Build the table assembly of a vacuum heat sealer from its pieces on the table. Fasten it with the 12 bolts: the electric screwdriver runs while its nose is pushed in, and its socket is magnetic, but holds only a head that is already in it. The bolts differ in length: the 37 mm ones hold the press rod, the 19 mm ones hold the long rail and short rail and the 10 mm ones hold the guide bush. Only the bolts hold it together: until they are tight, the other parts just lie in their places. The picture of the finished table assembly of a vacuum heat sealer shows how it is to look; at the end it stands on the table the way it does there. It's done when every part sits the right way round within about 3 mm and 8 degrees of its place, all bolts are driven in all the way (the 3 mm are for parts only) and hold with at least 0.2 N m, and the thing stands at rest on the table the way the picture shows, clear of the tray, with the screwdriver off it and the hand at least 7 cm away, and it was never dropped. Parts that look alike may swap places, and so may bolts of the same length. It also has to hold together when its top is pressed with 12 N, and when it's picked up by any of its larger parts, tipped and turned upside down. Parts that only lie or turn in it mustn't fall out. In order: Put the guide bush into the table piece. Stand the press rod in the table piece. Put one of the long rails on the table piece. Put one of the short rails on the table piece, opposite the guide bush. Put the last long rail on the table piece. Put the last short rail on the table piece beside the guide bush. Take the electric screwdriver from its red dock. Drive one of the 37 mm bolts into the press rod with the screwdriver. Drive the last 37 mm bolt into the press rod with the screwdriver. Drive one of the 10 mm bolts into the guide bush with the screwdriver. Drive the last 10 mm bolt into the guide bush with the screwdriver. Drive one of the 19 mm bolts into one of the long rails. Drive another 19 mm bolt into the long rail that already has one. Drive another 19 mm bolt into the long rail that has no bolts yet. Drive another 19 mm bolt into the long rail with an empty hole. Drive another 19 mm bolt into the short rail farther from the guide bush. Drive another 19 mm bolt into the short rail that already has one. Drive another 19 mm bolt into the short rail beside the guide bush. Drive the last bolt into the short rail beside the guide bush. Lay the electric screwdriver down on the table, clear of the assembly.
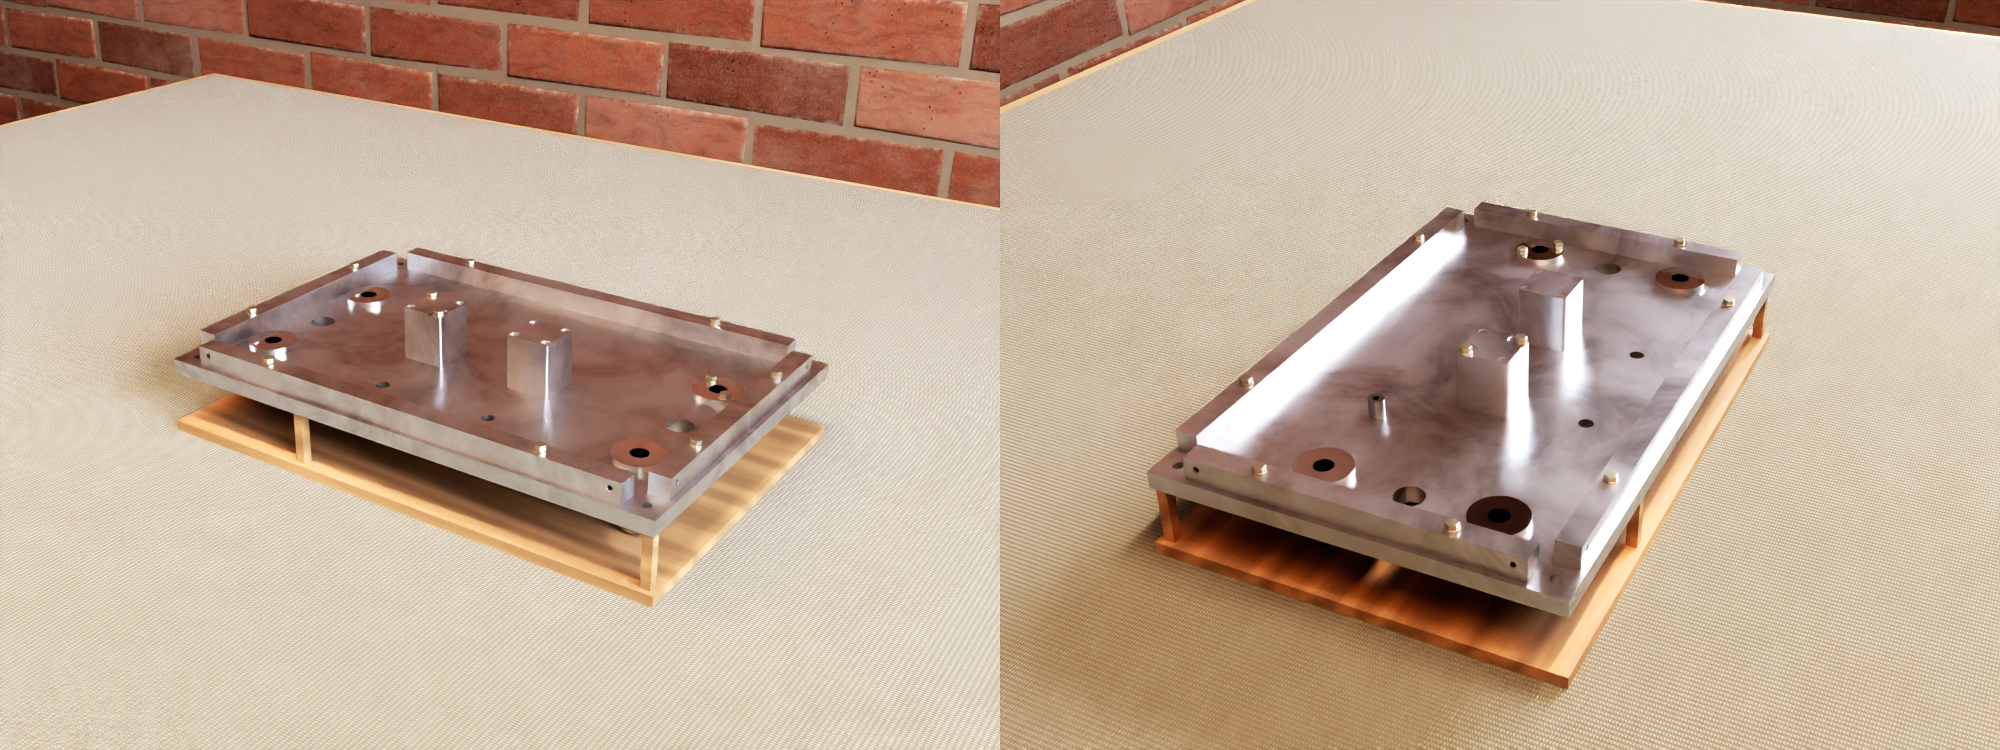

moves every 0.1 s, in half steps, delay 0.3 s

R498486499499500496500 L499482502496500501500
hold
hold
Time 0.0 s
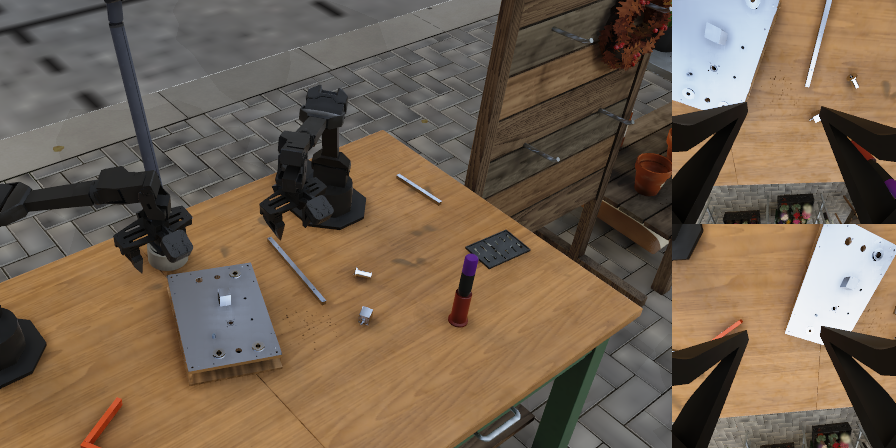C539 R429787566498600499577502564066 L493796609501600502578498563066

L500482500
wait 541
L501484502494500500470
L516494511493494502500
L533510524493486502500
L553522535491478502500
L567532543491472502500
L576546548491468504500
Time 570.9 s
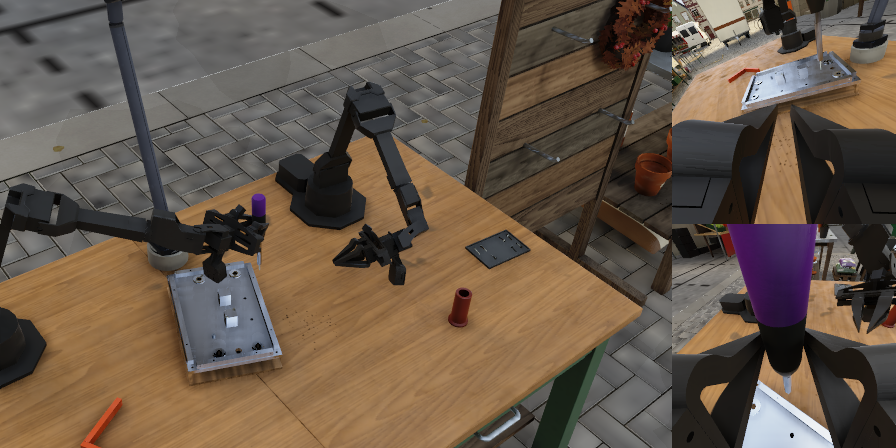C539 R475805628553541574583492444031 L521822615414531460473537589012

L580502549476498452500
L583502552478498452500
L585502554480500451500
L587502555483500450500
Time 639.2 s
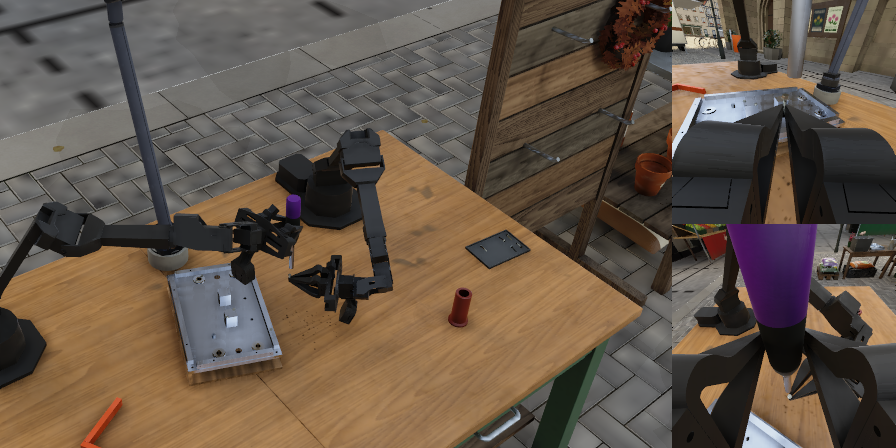C539 R496792610562543566575493434031 L493825602401511506506501600002

hold
hold
hold
hold
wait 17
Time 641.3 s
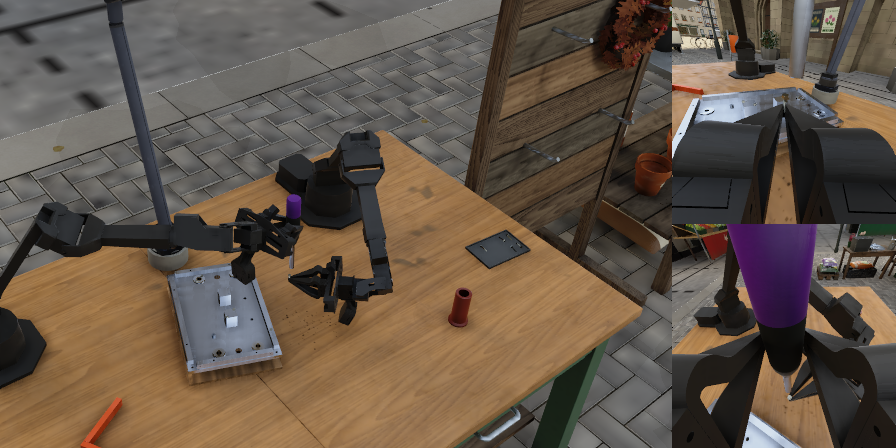C539 R497792610562543566575493434031 L493824601401511507507501600002

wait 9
L499480498496500501500
L502468501492496500500
L506458502491494502500
L507450504
L509444505
L508448502492496500500
L505454504
L503458503
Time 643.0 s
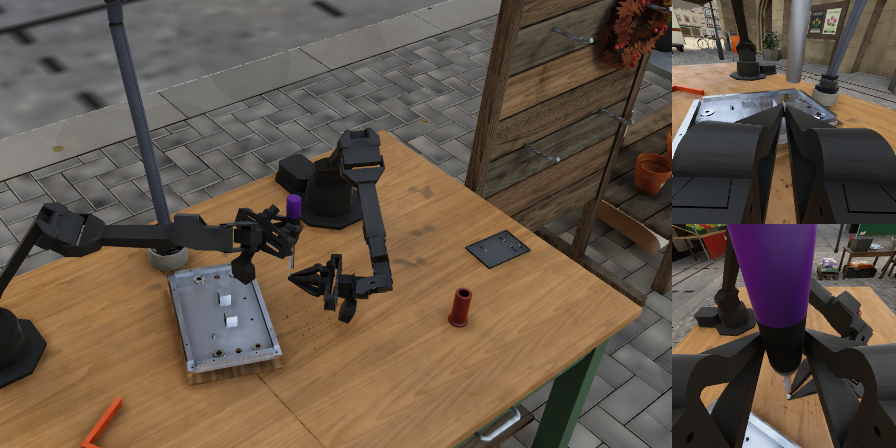C539 R497792610562543566575493434031 L493823602401510506506500600002

L503460503
L504458501493498502500
L504456501
L503460503491500502500
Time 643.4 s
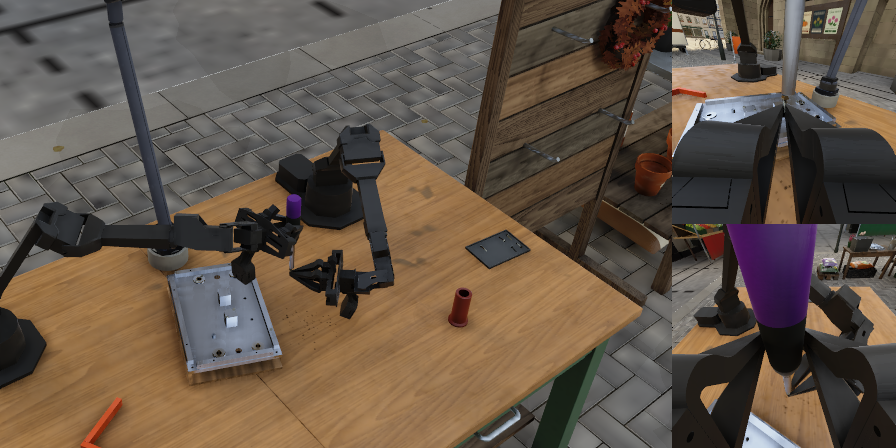C539 R497792610562543566575493434031 L493821602401511505505501600002

L503460503489500501500
L503462505
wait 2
L503460503
L501454498
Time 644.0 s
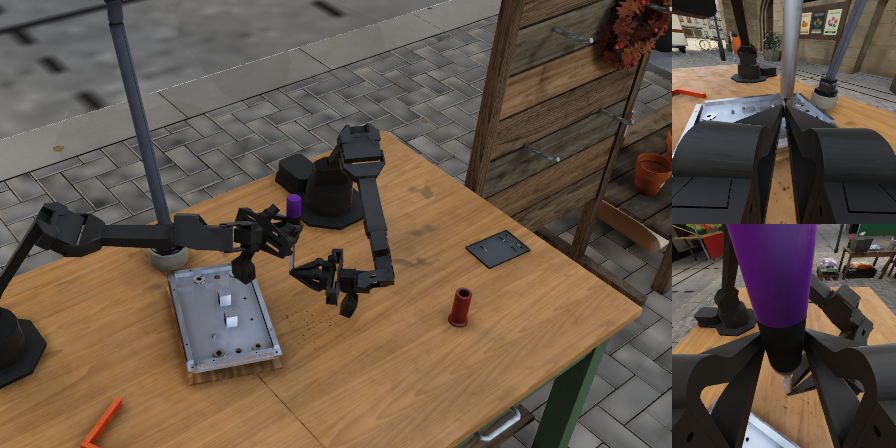C539 R497791610562543566575493434031 L493820603401510505505501600002

L499450496487498501500
L499448496
hold
hold
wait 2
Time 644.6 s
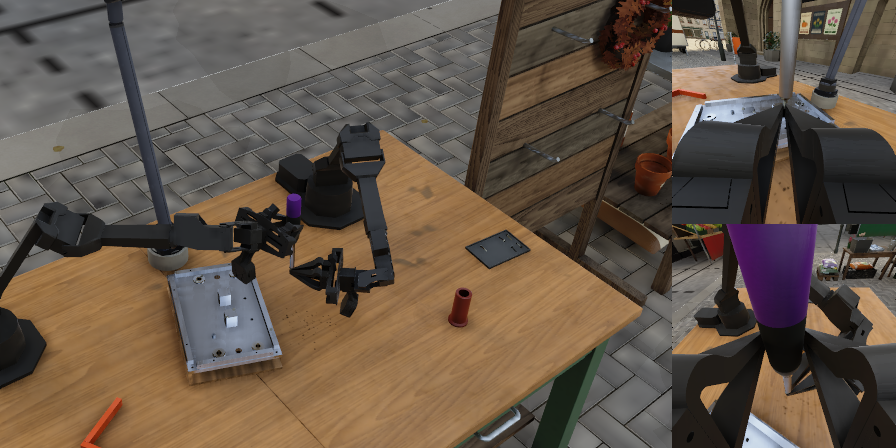C539 R497791610562542566575493434031 L493820603401510505505501600002

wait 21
L499454496
L503456497490498499500
L507458496
L509458496
L512462495492498500500
L512474495494498500500
L510476494
L505464495489498501500
L501454496487500501500
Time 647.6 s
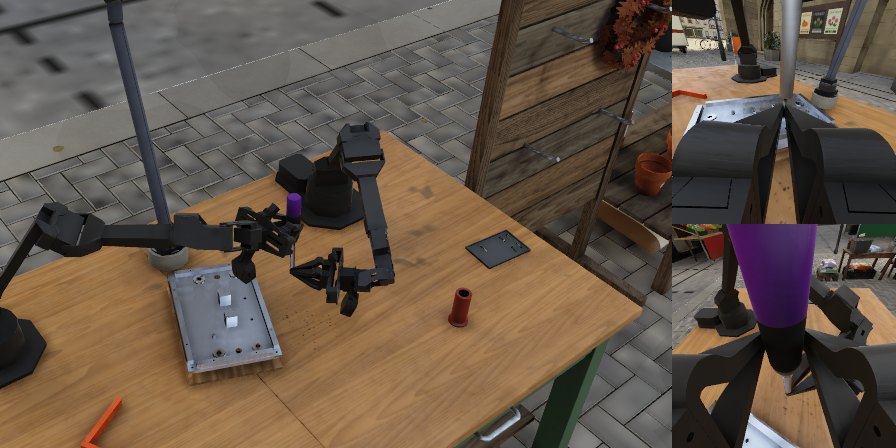C539 R497791610562542566575493434031 L494820603401511504505501600002

hold
L499454496
hold
hold
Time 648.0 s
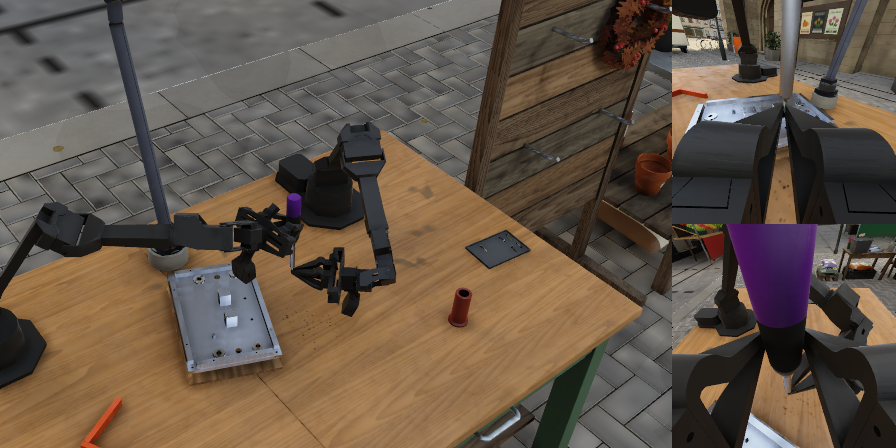C539 R497791610562542566575493434031 L494820603401511504504501600002

hold
hold
hold
hold
hold
hold
hold
hold
hold
hold
hold
hold
hold
hold
hold
L499458498
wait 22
L499458498489500501514
L499458498489500501510
hold
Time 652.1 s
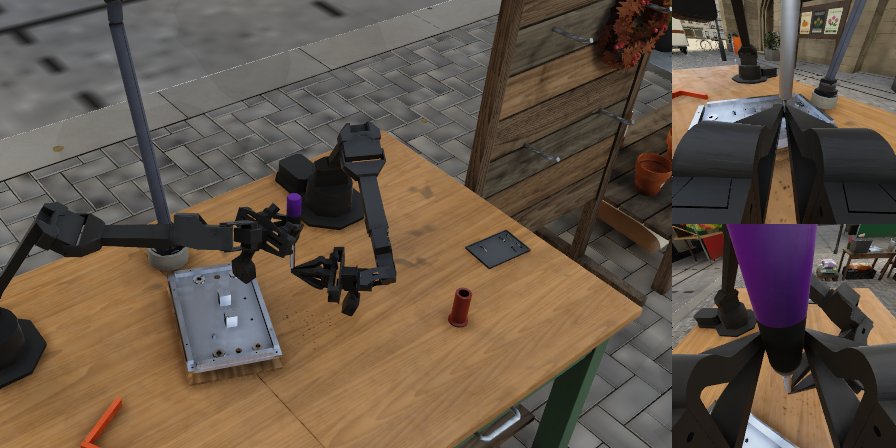C539 R497791610562542566575493434031 L494819603401511504505502600002

hold
hold
hold
R490462506 L505464497488500499500
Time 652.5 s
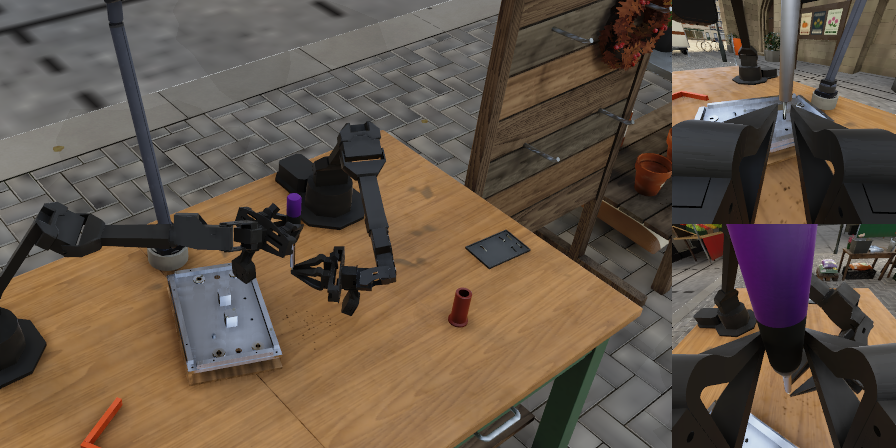C539 R497791610562542566575493434031 L494818603401510504504502600012

R468454510503498490500 L525466501486498496500
R440446515 L550468505482496491500
R411434515504496486500 L577472515473494486500
R391426518504494485500 L595476524465490482500
R379444519 L594484534463490477500
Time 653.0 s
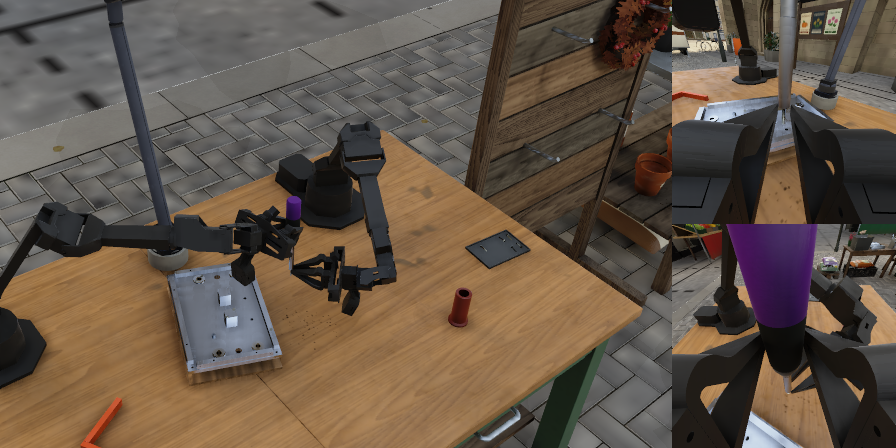C539 R495794610561544566575494435031 L496819603401511504505503600012

R374464520505492489500 L586492542461490475500
R370480520505492491500 L581496545460490470500
R368490520506492493500 L580498547459490468500
R367492517505492495500 L582500547460490466500
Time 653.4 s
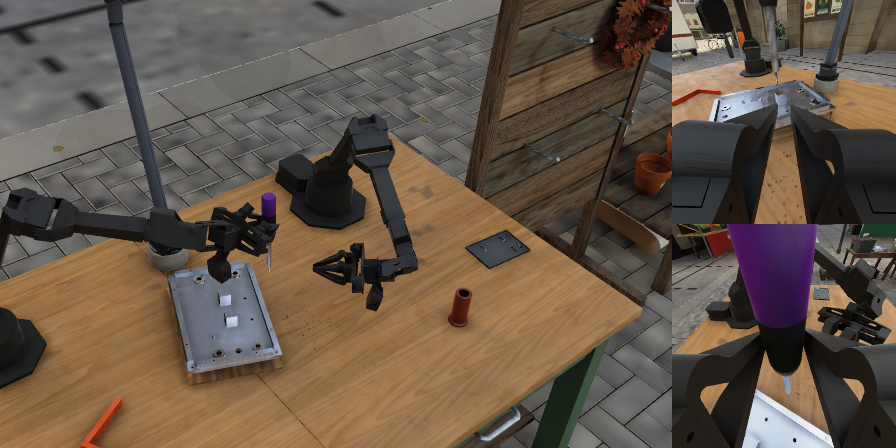C539 R481793612560543568577492437031 L508819607402520498501516599012

R368494514505492495500 L584500550460490464500
R366494513505490495500 L584500548460490464500
R363496514505490495500 L584498548461492462500
R367502515505488495500 L586498549463492461500
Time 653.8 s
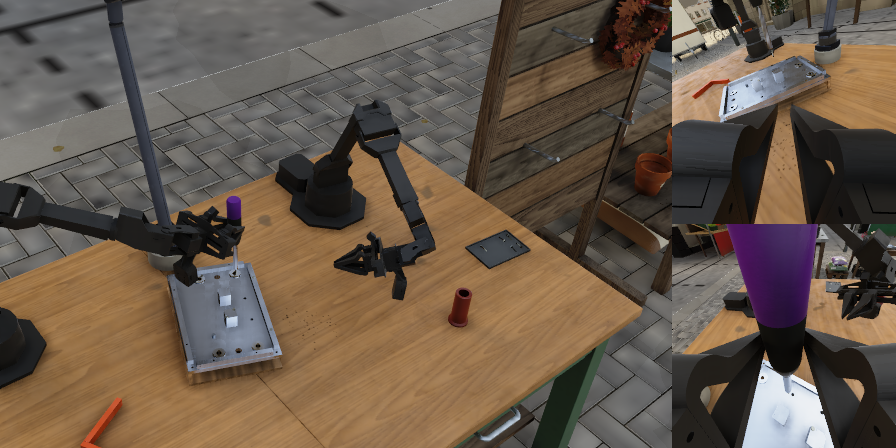C539 R461798614556543571580493441031 L521822614406533488501535594012

R379506519505488495500 L586500550466492458500
R398514516505488495500 L586500550468492456500
R422518514 L588502551469494454500
R446520508505494497500 L590502551471494453500
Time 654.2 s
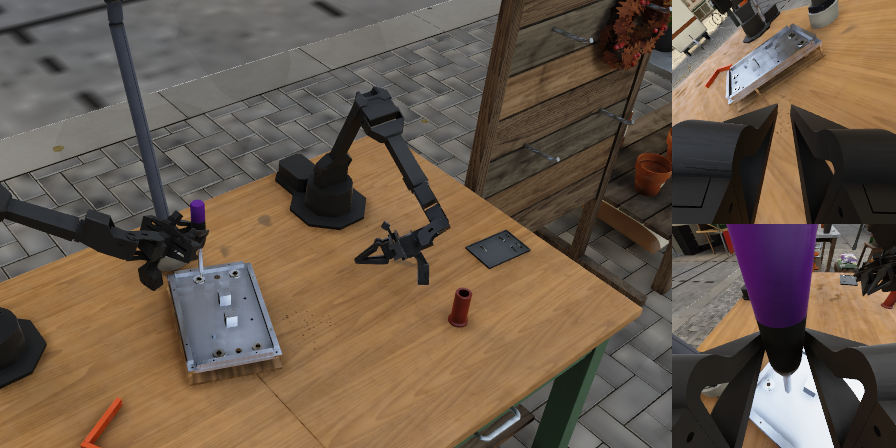C539 R441803615552543574583494445031 L534825621415547477505551586012

R465518507505496497500 L593502554474496451500
R480508505 L595502555478496451500
R491496504 L596504557480498451500
L598504560485498450500
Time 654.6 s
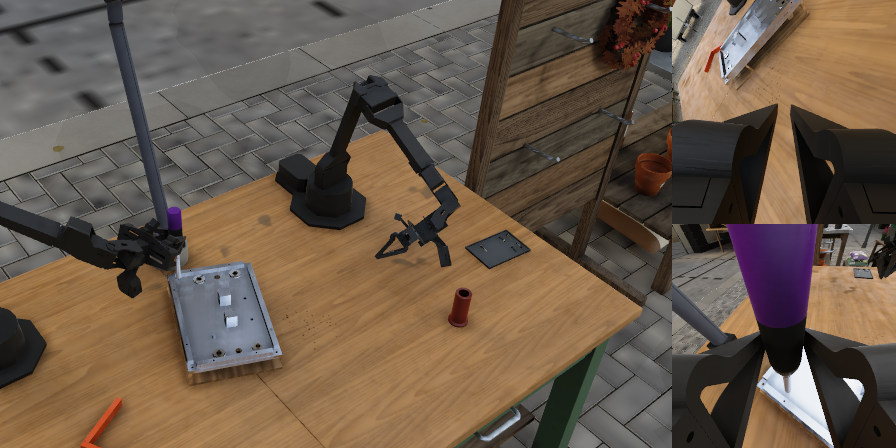C539 R429810616548543576586495449031 L547828629428561467516561578012

R499484504 L599506562487498449500
L600506565492500446500
L602506565494502445500
L607504564498506446500
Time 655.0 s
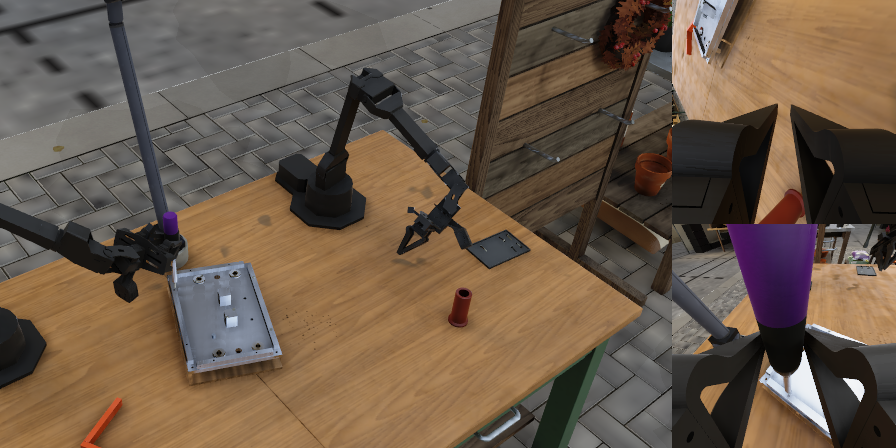C539 R427812617547543577586495450031 L563832640447575460533561572012

L611502566503508445500
L615504565508510448500
L619504564510512447500
L625506565515514452500
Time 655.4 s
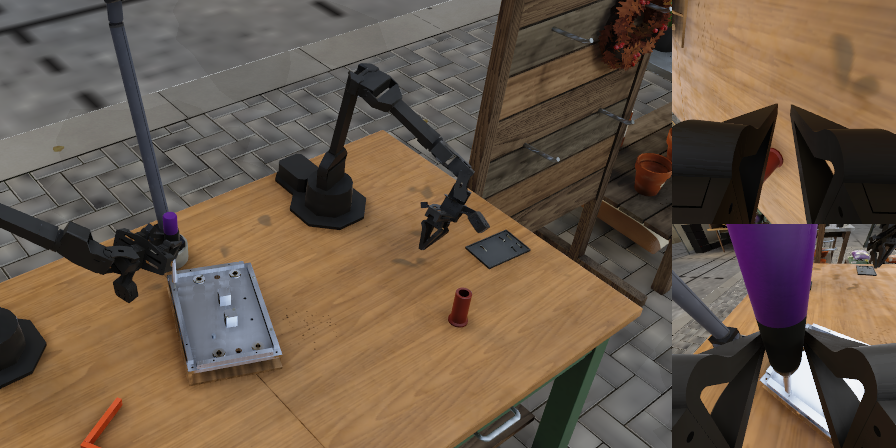C539 R427813617547543577586495450031 L579836650468586462550550571012

L628512570520516456500
L626516572525520461500
L622516571527522464500
L617516565527524470500
